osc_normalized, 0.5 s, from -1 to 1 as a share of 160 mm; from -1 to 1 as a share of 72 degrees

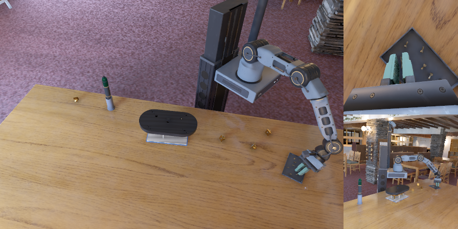R 575 -269 29, -20 -58 -79, -94 33 0, 10. Base. Camera 581 -1153 1088, -48 48 -73, 69 72 1

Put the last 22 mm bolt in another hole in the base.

[-0.001, 0.000, -0.023, 0.005, -0.005, 0.000, 0.78, 0.000, 0.000, 0.000]
